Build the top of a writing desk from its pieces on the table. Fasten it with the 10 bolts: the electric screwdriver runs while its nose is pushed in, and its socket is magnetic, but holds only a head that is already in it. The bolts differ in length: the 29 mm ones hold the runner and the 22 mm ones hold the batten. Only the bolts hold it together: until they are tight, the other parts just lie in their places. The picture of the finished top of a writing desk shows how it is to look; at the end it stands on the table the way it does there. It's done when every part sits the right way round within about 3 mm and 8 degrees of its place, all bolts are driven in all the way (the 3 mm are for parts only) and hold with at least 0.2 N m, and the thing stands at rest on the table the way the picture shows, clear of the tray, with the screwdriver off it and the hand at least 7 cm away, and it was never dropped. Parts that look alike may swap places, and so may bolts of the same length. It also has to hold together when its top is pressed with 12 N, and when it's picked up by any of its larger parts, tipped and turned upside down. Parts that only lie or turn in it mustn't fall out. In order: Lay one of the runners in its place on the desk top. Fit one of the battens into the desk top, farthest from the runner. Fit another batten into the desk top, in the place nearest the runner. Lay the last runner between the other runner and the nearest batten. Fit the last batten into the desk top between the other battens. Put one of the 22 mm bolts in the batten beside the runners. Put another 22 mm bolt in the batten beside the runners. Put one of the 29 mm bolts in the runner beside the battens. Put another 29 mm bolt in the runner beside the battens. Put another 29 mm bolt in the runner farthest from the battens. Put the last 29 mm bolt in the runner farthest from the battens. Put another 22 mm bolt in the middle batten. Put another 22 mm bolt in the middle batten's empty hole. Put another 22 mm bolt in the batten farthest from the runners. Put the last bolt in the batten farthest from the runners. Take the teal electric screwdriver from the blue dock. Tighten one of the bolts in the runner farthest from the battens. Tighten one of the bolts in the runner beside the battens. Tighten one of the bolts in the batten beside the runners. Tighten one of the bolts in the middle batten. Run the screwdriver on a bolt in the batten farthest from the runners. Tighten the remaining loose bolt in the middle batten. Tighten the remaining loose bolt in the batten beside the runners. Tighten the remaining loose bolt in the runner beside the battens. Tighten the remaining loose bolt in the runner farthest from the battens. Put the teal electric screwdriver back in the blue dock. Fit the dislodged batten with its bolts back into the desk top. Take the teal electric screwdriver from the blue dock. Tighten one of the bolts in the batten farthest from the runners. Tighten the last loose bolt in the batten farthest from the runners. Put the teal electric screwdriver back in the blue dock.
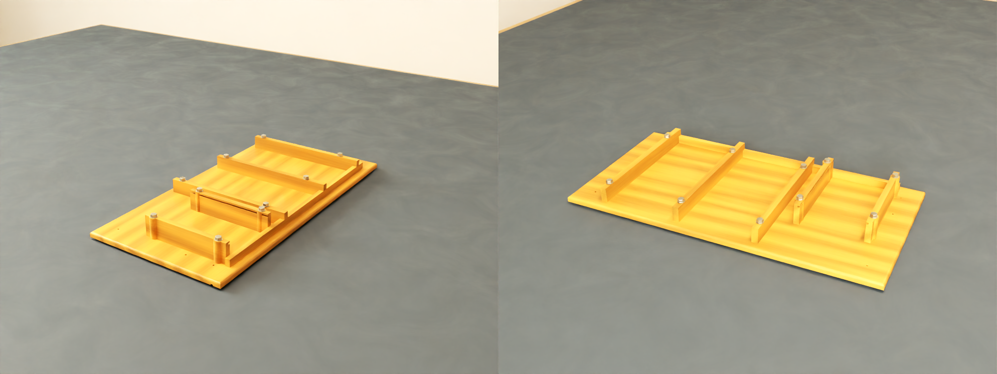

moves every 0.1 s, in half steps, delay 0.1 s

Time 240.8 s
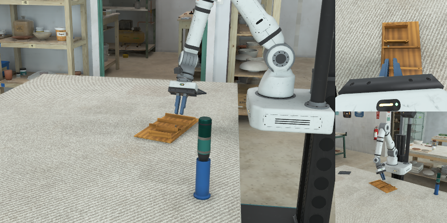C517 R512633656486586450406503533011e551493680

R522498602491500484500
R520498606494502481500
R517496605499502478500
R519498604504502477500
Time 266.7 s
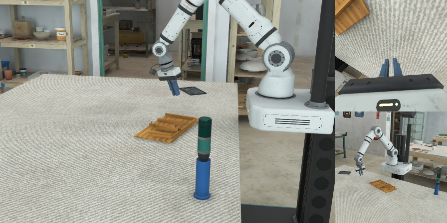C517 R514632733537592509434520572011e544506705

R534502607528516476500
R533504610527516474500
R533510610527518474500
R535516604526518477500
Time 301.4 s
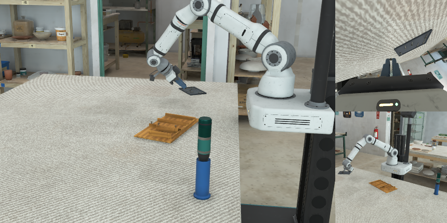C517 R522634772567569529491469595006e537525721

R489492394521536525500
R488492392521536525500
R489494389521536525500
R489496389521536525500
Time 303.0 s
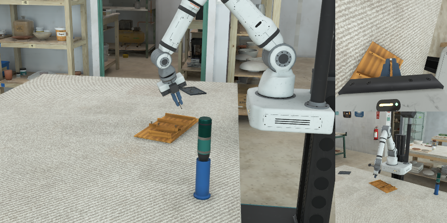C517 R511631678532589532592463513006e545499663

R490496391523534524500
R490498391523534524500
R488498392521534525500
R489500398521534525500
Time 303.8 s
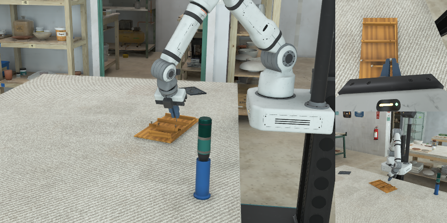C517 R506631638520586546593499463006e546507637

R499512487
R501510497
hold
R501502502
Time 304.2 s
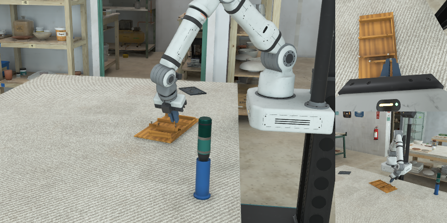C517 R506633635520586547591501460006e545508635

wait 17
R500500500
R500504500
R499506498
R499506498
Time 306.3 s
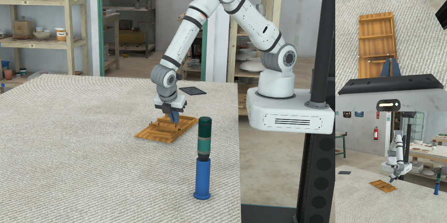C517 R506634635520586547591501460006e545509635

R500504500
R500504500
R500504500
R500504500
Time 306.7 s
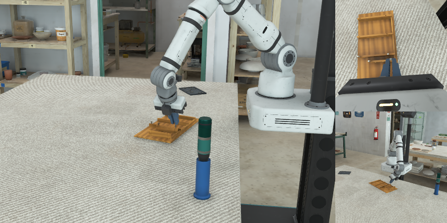C517 R506635635520586547591501460006e544510635

R500504500
R501506502
R501508502
R500500500
hold
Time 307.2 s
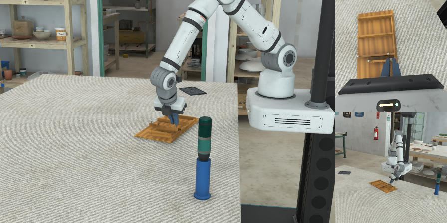C517 R506635635520586548591501460006e544510634

hold
hold
hold
hold
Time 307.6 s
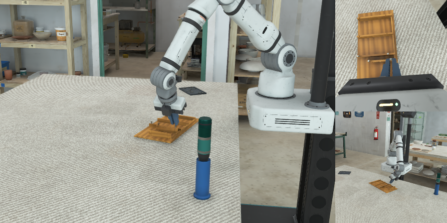C517 R506635635520586547591501460006e544510635

hold
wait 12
R500498500
R500496500
hold
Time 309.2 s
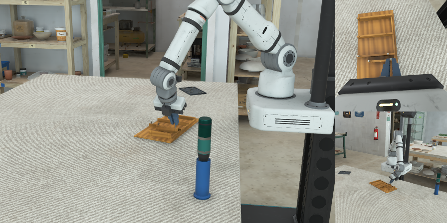C517 R506635635520586547591501460006e544510635

hold
hold
R501502502
R501504502
R500504500
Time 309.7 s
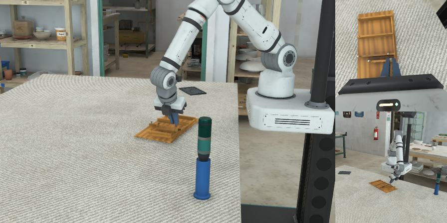C517 R506635635520586547591501460006e544510635

R500504500
R502504499
R500506500
R500508500
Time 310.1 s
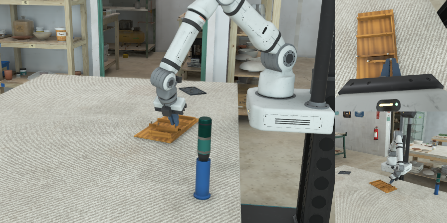C517 R506636635520586547591501460006e544510634

R501510502
R501510502
R500510500
R500510500
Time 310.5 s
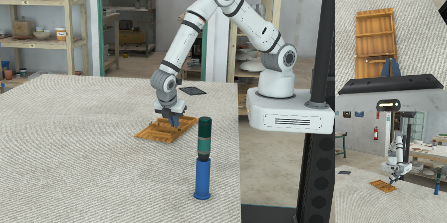C517 R506638635520586547591501460006e543511634

R500510500
R500510500
R500508500
hold
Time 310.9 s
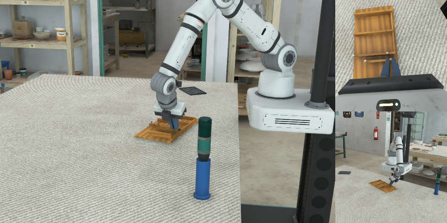C517 R506640635520586547591501460006e542513633

R501502502
hold
hold
R498502501
R497500499
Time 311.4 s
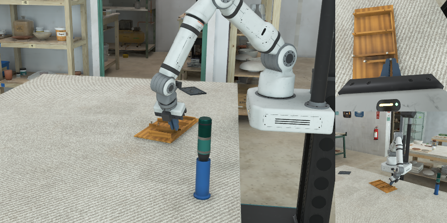C517 R506641635520586547591501460006e542513633

R499500498
hold
R502502499
hold
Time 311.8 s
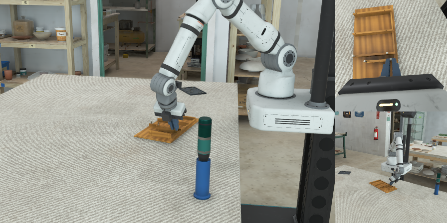C517 R506641635520586548591501460006e542513633

R500502500
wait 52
R500500500
R501498502500500500514
R501498502500500500505
hold
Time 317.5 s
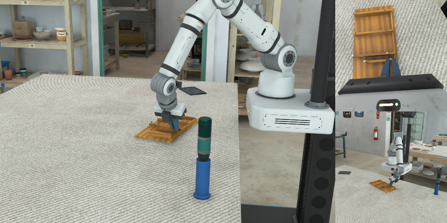C517 R506641636520586548591501460009e542513633

hold
R500498500
R500492500
R498484501
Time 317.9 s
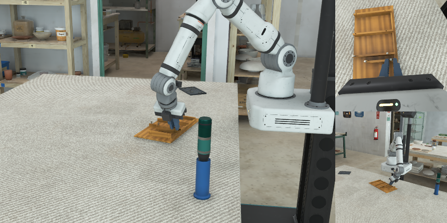C517 R506640636520586548591501460011e542513633

R500480500
R500480500
R499482498
R500486500
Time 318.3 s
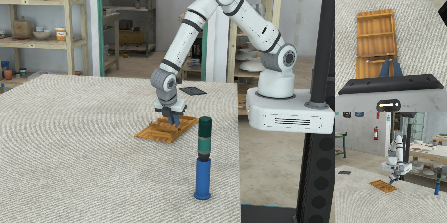C517 R506636636520586548592501460011e543511634

R503484510497502499500
R506482524494504497500
R511482544490510494500
R518486561486514492500
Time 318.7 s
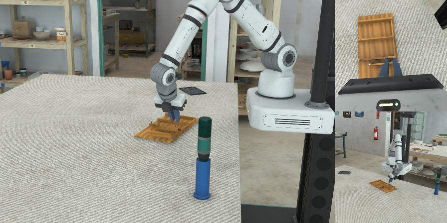C517 R507633640523587543590498456011e545506640

R522494577483516489500
R523502588479518487500
R524504597477520488500
R525500598477520488500
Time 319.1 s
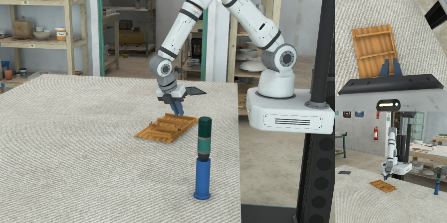C517 R512633658536590526583483446011e543502656

R527498599475520489500
R526500600476520490500
R523502599477520495500
R520502594474520498500
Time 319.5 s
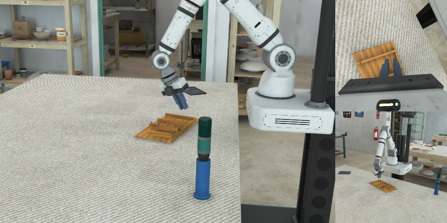C517 R518633679544590503572467440011e543500675

R518500595474520503500
R518498598474518507500
R518494595475518509500
R520494590475520509500
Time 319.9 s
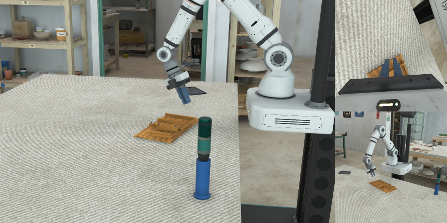C517 R522633699539590479565457437011e547500695

R518496591474520510500
R516502594475518512500
R514502600478518514500
R514498604480520518500
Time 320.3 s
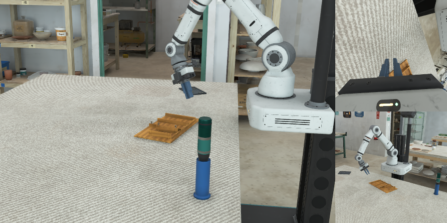C517 R525633719526587458560451437011e553502714

R513498602484520520500
R511502599486520524500
R514502595488520527500
R516498599489520529500
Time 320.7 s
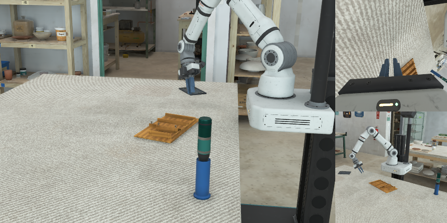C517 R527633737507584446559453434011e560506726

R515498601490520528500
R512500603490520528500
R512500605493520529500
R515502606496522530500
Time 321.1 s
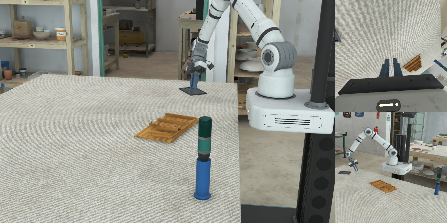C517 R529632759481579441558460429011e570511741

R515506606502522529500
R515512606508524530500
R512516605510524531500
R509520607512524530500
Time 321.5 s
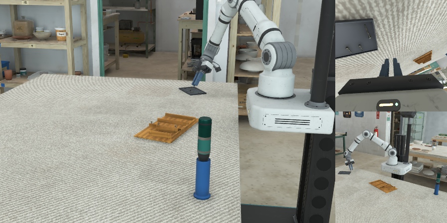C517 R533634785452572450551477418011e583522755

R506522606512524530500
R509524603512524530500
R512522592513522527500
R511520578511520524500
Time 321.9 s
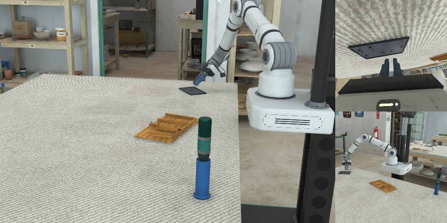C517 R534637805433564463542492409011e589531762

R507518558507514517500
R502518537506510510500
R499514519
R499508507501502502500
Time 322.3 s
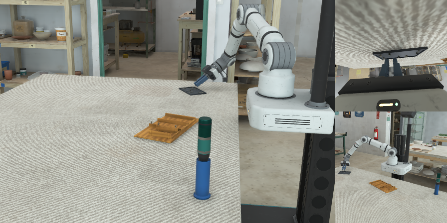C517 R536641816423558473534501406011e594540767

hold
hold
hold
hold
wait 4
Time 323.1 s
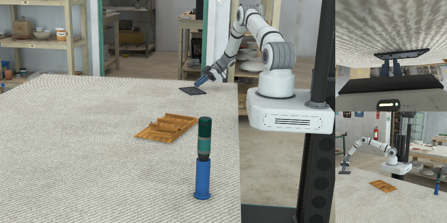C517 R535642817423557473533501406011e594541767

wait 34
R499502498
R498504497500502500500
R495506496
R494508497
R494508497
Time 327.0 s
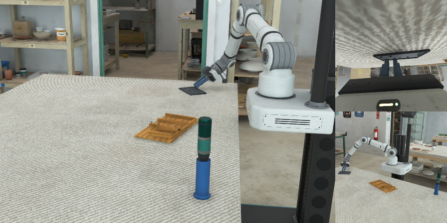C517 R535643816422557474533501405011e594541767

R495508498
R496506497
R497506499
R498506501
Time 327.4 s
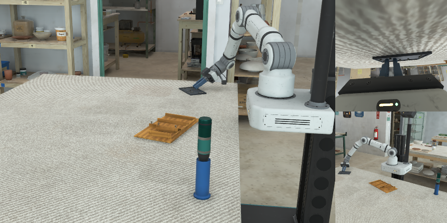C517 R534644816422557474533501405011e593542767

R501506502
hold
hold
R500504500500500500489
hold
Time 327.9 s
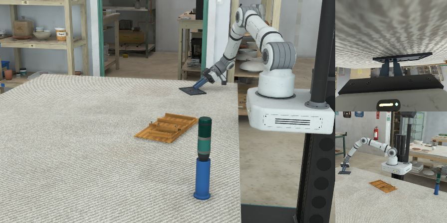C517 R534645816422557474533501405011e593543768

hold
hold
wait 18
R498502501
R499496498
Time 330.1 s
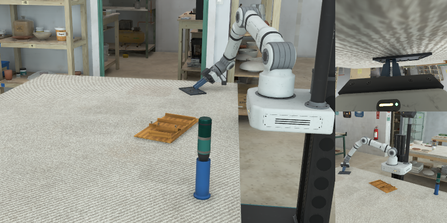C517 R534645816422557474533501406006e593543768

R498490492500500496500
R495482478499496494500
R492476456495490491500
R492474431491484484500
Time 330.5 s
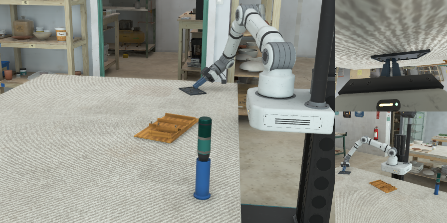C517 R533642813424559472534499406006e592538765

R491474414491480480500
R489478401489478476500
R488482395488476475500
R487480393488474475500
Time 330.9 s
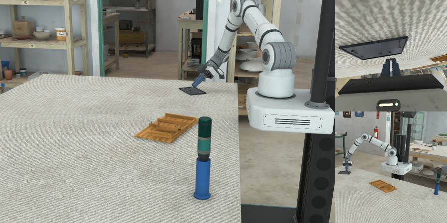C517 R531638794439567458546487412006e585526758

R487476393488474475500
R485476394488476475500
R485478394490476474500
R485482394494476473500
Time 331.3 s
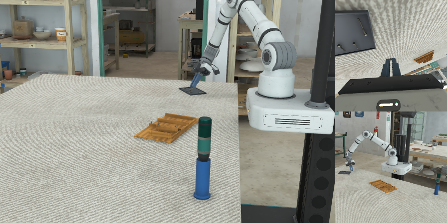C517 R528634771461573443557471423006e576517748

R485486394499476473500
R488492397503478473500
R489496398506480474500
R489496398509480475500
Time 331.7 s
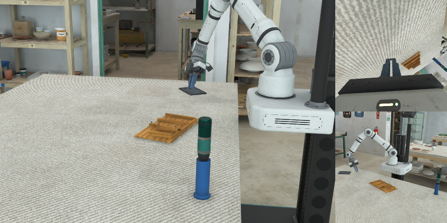C517 R526632751483577439561460432006e568511739

R487494398509480475500
R484496397509478475500
R482500398511478475500
R481502401512480477500
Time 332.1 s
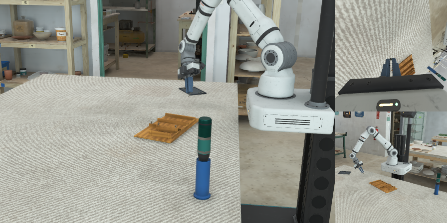C517 R524631729507582444563453438006e559505724

R482500402513482479500
R483498404518482483500
R485496403520482487500
R482496402523482487500
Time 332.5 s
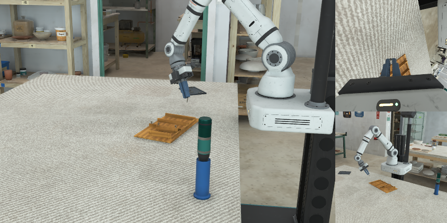C517 R520631708527586456564450442006e550502708

R480496406524482489500
R479496404525482491500
R482498402523482492500
R482498402523482492500
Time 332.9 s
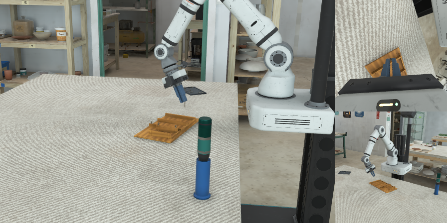C517 R516631688539589476568455442006e545500689

R482500405524484494500
R481500403524484498500
R481500401523482501500
R476502399523482505500
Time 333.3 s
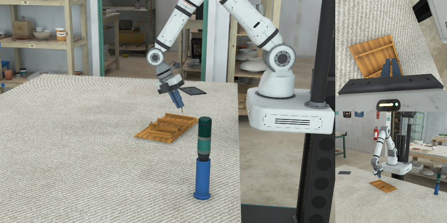C517 R512630668545589498573462443006e542501670

R472504399524484510500
R471502402525484511500
R472500404523482512500
R474500403523482512500
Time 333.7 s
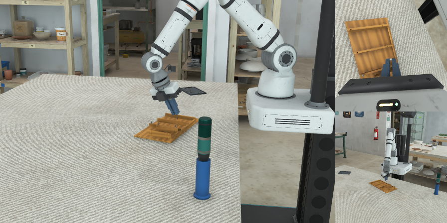C517 R507631647539590520582477448006e541505652

R475500406522484511500
R480506415519486510500
R485512431516488507500
R490514453512492505500
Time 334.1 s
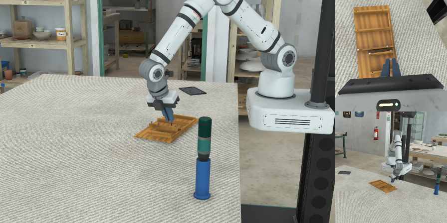C517 R501631627528588539589491456006e542511635

R494512473507494505500
R499508489
R498506497
hold
